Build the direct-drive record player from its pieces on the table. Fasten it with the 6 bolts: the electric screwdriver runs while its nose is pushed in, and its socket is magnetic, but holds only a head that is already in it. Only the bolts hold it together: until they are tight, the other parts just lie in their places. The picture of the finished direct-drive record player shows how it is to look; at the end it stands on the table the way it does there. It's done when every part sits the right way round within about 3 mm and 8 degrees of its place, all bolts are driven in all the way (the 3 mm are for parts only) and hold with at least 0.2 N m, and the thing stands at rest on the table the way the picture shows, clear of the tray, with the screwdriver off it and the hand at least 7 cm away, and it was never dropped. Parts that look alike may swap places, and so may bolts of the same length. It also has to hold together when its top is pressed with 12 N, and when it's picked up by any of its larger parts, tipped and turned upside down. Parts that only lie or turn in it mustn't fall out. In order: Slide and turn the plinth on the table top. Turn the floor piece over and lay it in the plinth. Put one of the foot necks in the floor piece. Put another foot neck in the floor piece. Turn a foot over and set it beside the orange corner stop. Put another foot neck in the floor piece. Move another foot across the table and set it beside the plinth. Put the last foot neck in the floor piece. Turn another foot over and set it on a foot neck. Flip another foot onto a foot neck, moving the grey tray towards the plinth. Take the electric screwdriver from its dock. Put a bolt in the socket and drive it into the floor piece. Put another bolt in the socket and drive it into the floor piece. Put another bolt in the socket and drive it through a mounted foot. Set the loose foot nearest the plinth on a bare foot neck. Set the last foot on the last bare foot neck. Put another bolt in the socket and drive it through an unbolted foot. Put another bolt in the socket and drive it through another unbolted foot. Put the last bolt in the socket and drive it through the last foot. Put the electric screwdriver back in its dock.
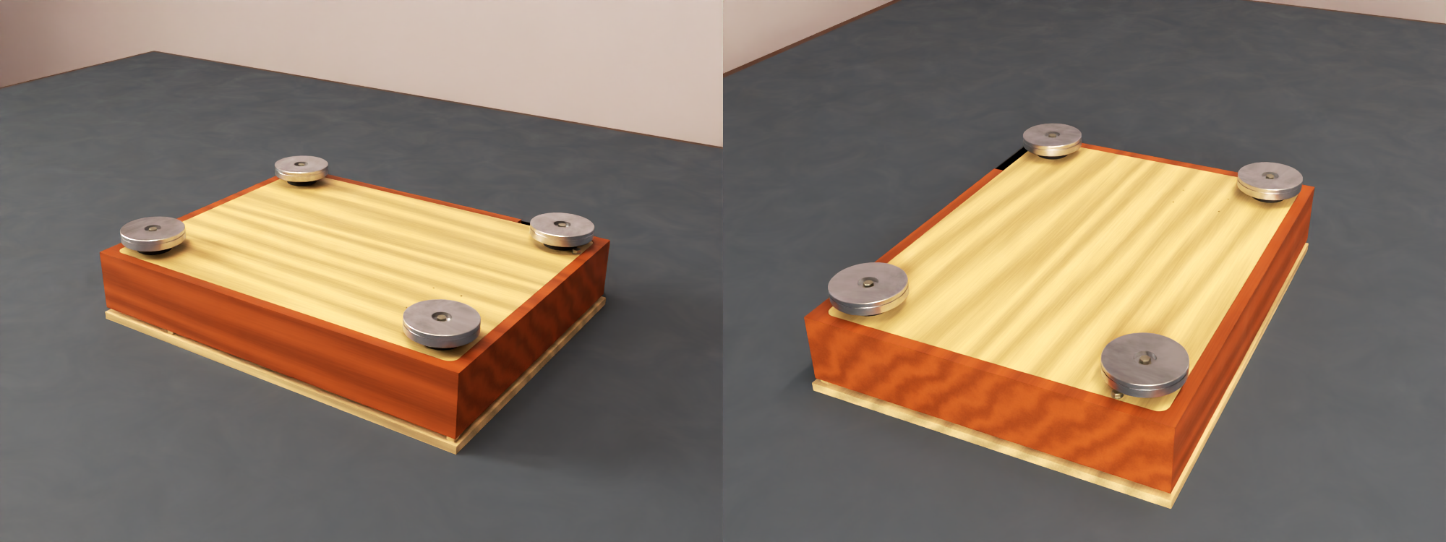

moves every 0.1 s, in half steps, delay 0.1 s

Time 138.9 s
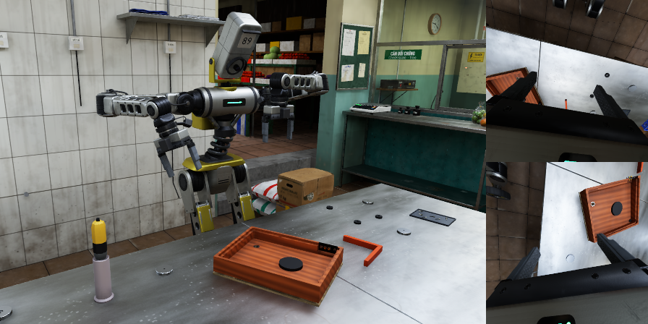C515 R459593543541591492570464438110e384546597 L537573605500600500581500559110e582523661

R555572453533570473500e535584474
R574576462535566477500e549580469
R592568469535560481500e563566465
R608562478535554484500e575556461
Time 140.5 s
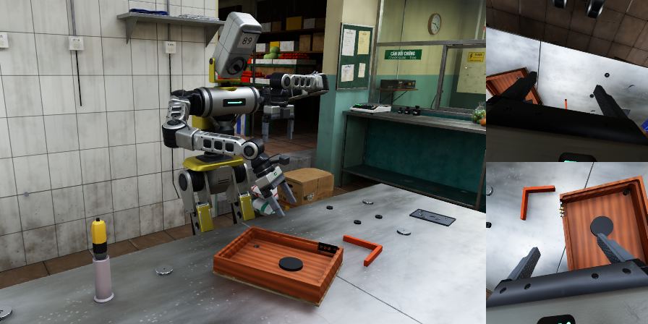C515 R542611530552583478457503410110e449561573 L537573605500600500581500559110e582523661

R530482494494508499500
R518486498496506498500
R507494500
hold
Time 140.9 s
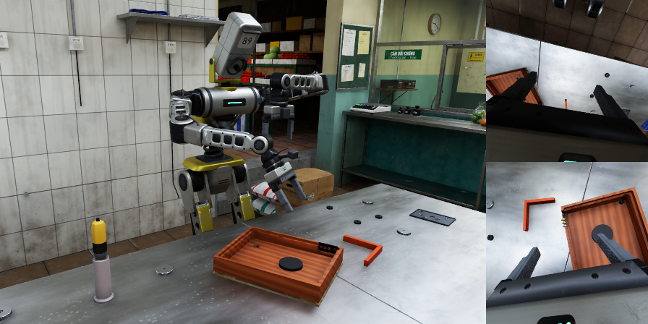C515 R546609529551582473452501412110e453559573 L537573605500600500581500559110e582523661

hold
hold
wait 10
R500514500500500500484 L509506506501486502500
R502536499 L526516517505464504500
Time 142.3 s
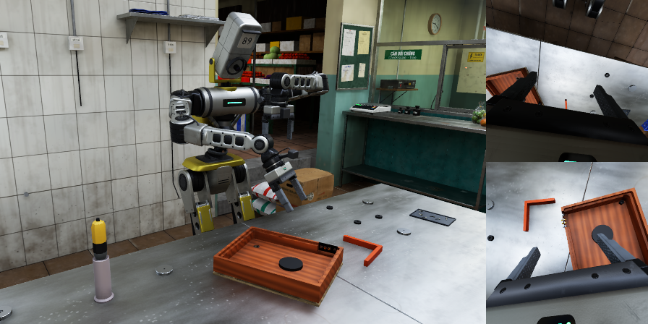C515 R546609529551582473452501412110e453559573 L537573606500600500580500560110e583524662

R503558501499500503474 L537524526507446507500
R501572502 L541528528507440510500
R501570502500500500488 L541528528507438510500
R498556501 L540528526505438511500
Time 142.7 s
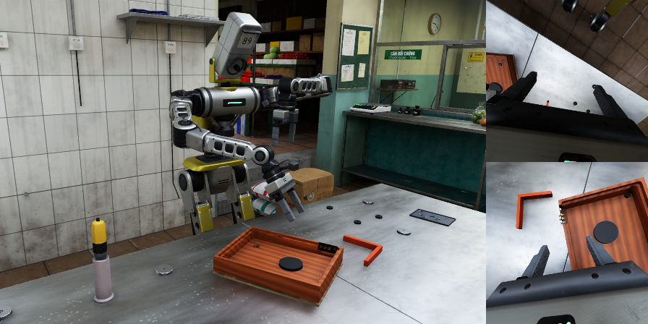C515 R547622529550582473452500412060e455565575 L545579611493600503550500587110e590527669

R498534501 L540528524503438512500e534514550
R501514502 L540528524503438512500
L539528522502438511500
L539528522501438512500
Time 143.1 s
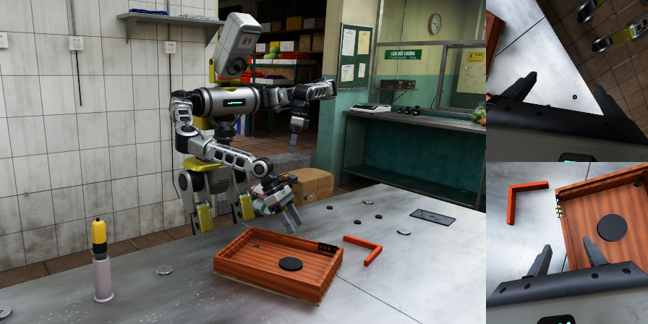C515 R547628529550582473452500412060e456568576 L553585616483599501504500600110e597531681

R499500498 L539528522498438511500
L539528522495438511500
L541528521495438511500
L543526521495438511500e515512569
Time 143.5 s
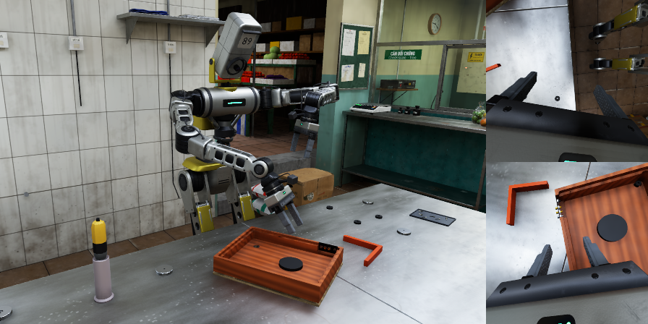C515 R547628529550582473452500412060e456568576 L562591621477597489458501591110e603536695

L545526520494438509500
L547524519491438508500
L547526519491438508500
L547526519490438507500
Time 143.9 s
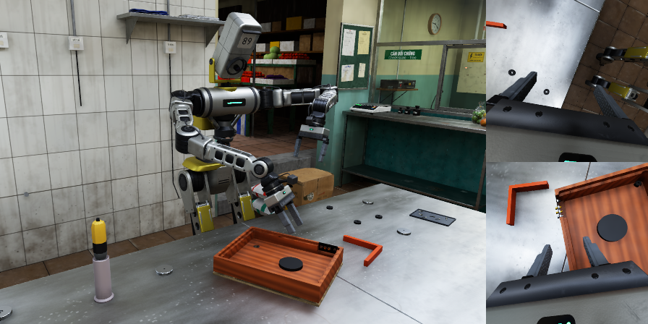C515 R547628529550582473452500412060e456568576 L572597625479594473421500561110e605539711

L547526519491438504500
L548528518491438504500
L548528518488438503500
L548528521488438501500e493508543
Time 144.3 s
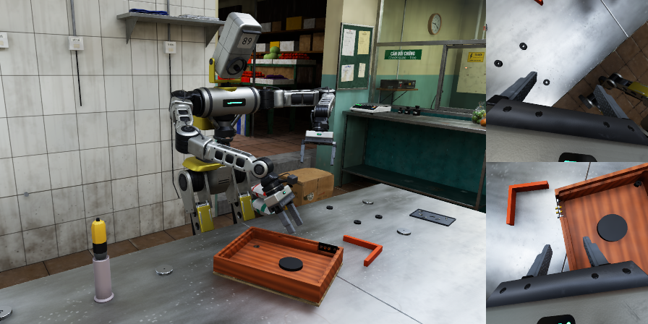C515 R547628529550582473452500412060e456568576 L583603629492591459402500519110e604543723

L546526522488440501500
L544524519490444499500
L532520515492460498500
L514508507496482498500
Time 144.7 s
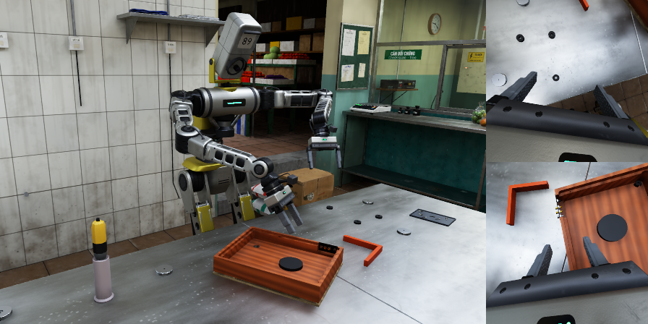C515 R547628529550582473452500412060e456568576 L592608634512587452403500476110e603545729

hold
hold
hold
hold
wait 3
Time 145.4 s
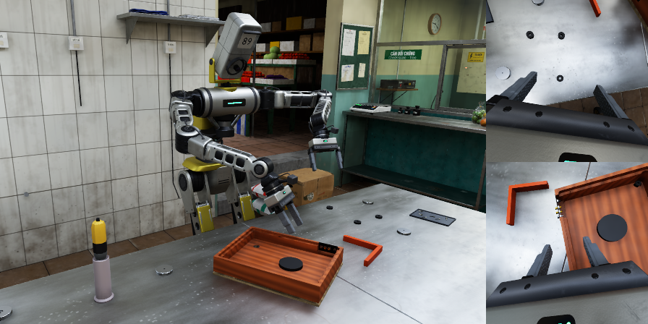C515 R547628529550582473452500412060e456568576 L593609634514586452404500472110e603545729

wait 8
R500500500500498500488
R500512500
R499532498500500500500
R499544498
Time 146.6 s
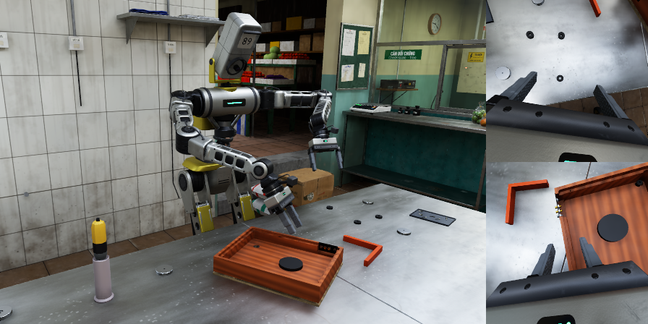C515 R547631529551582473453500412048e457569577 L593609634514586452404500472110e603545729

R498544501
R498536501
R497530499
R500518500
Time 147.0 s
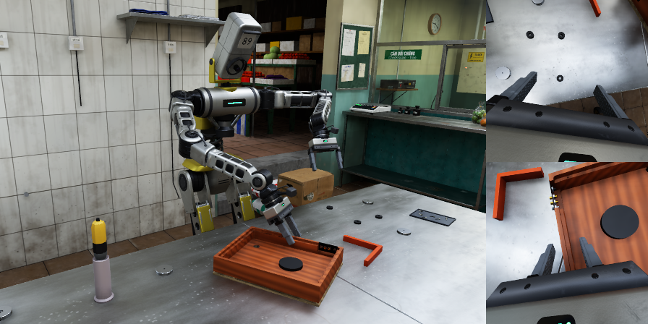C515 R546640529551582473453500412048e459573579 L593609634514586452404501472110e603545729

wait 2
R500500500500500500460
R499500498500500500460
R500500500500500500460
R500500500
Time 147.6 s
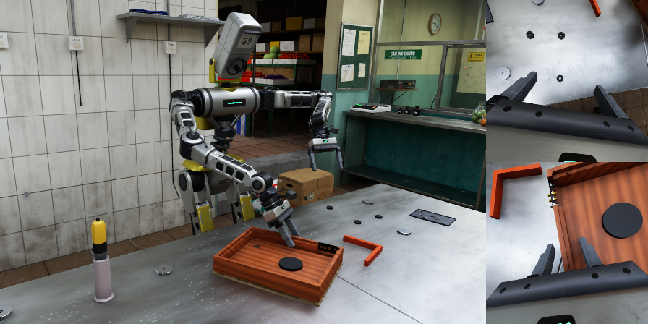C515 R546640529551582473453500412039e459573579 L593609634514586452404500472110e603545729

R500500500500500500461
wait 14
R496500498
R488500511500492500500e481492493
R478500525500484500500
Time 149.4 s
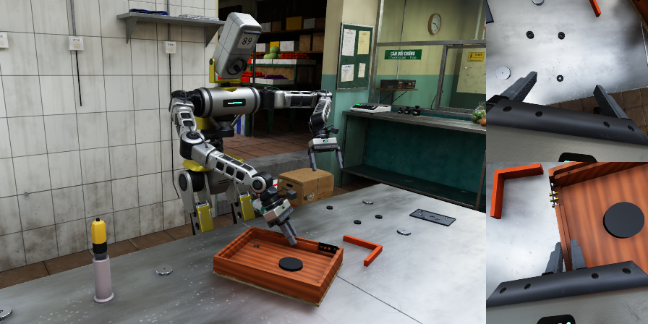C515 R547640529551582473453500412016e458573578 L593609634514586452404500472110e603545729

R471498536500478500500
R469500543501474502500
R470500542501472502500
R469500540503472501500
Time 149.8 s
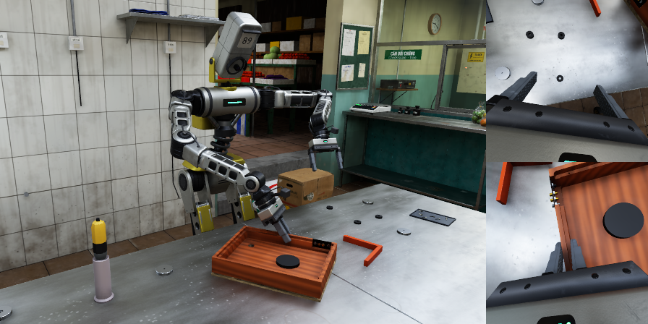C515 R541640535554581479465499406016e448573577 L593609634514587452404500472110e603545729

R466500540503470501500
R465500541503470501500
R465500538501470502500
R466500535501470502500
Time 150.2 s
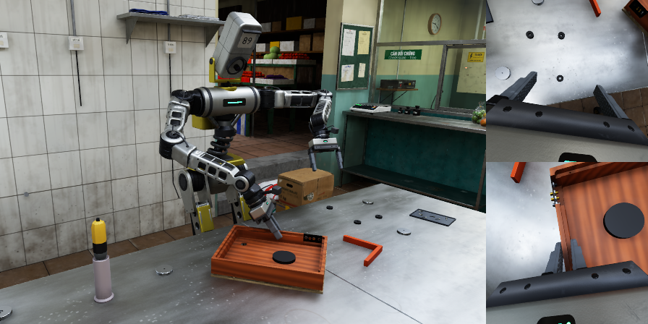C515 R534640542557582488481500402016e439572576 L593609634514587452404500472110e603545729

R463500535503468501500
R460498534502468499500
R459498532503468501500
R460498530503470501500
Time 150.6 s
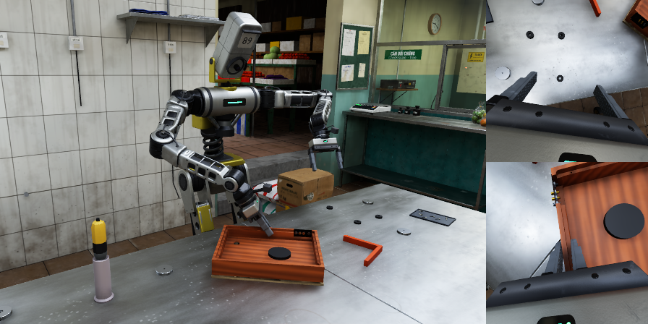C515 R526640548558582498498499400016e431572577 L593609634514587452404500472110e603545729

R459498525501470502500
R457500522501470502500
R456500520502470499500
R455500519501470502500
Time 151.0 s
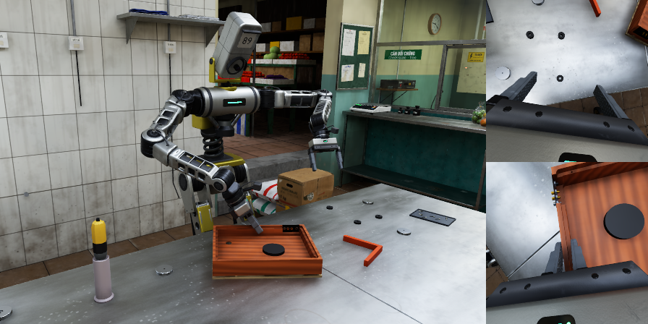C515 R517640552558581508514499401016e423572578 L593609634514587452404500472110e603545729

R453500517502468503500
R452500515501468502500
R453500510501470502500
R453500510501470502500
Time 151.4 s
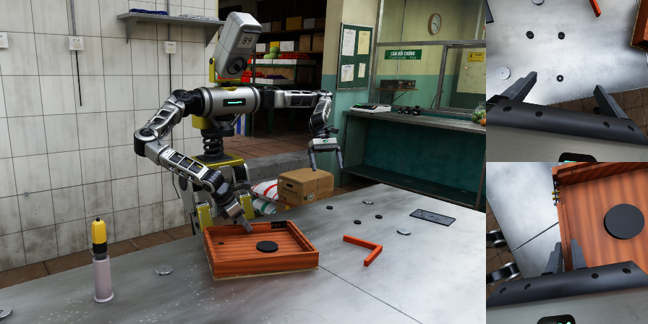C515 R508640555555582517531499405017e418571579 L593609634514586452404500472110e603545729

R452500508501468502500
R450500505502468503500
R449500503502468503500
R450500500501470502500 L500500500
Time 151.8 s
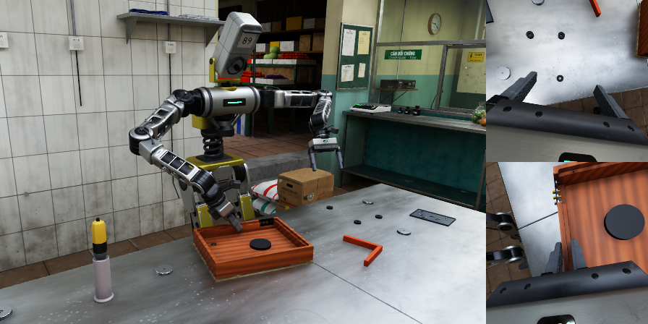C515 R498640556551582527547499412017e414570580 L593609634514586452404500472110e603545729

R451500499501470502500
R452500496501468502500
R453500495501468502500
R452500494501470502500
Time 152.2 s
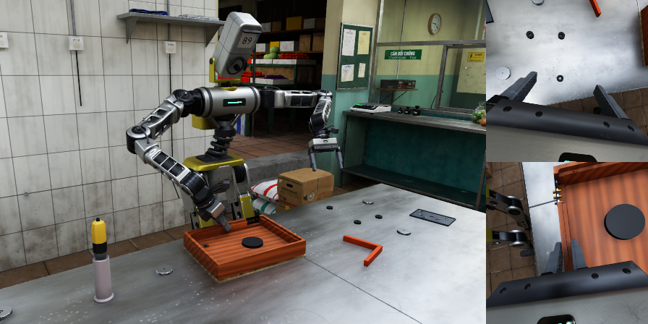C515 R489640555546581535561499421017e413569581 L593609634514586452404500472110e603545729

R454500492501470502500
R452500489501470502500
R459502489499472503500
R467502494499478503500
